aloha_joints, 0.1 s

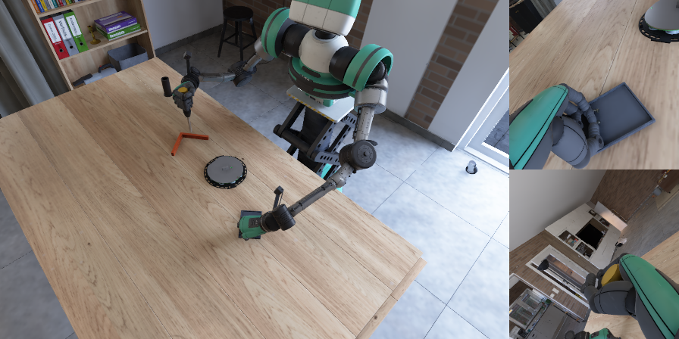R joints 22 33 -1 109 103 -40 35, 550 -152 1094, 8 99 10, 99 -9 9, 0, tips 35 64 103, 20 37 68, 6 36 68, -9 32 63, -22 31 60. L joints 60 30 -48 49 89 -64 -47, 620 207 757, -15 -13 -98, -65 76 0, 0, tips 18 -41 105, 20 -54 106, 7 -45 63, -10 -43 56, -22 -42 51. Torso joints 230. Base. Camera 1036 639 1774, -46 -47 -75, -72 69 1
[1.055, 0.531, -0.845, 0.861, 1.545, -1.111, -0.823, 0.00, 0.018, -0.041, 0.105, 0.020, -0.054, 0.106, 0.007, -0.045, 0.063, -0.010, -0.043, 0.056, -0.022, -0.042, 0.051, 0.378, 0.574, -0.012, 1.896, 1.802, -0.701, 0.612, 0.00, 0.035, 0.064, 0.103, 0.020, 0.037, 0.068, 0.006, 0.036, 0.068, -0.009, 0.032, 0.063, -0.022, 0.031, 0.060, 0.230, 0.000, 0.000, 0.000]

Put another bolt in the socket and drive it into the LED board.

[1.055, 0.558, -0.842, 0.918, 1.539, -1.126, -0.781, 0.00, 0.018, -0.046, 0.103, 0.020, -0.049, 0.104, 0.007, -0.045, 0.063, -0.010, -0.043, 0.056, -0.021, -0.041, 0.051, 0.342, 0.521, -0.001, 1.926, 1.847, -0.740, 0.485, 0.00, 0.034, 0.065, 0.102, 0.020, 0.045, 0.058, 0.005, 0.044, 0.060, -0.010, 0.044, 0.055, -0.021, 0.041, 0.048, 0.230, 0.000, 0.000, 0.000]
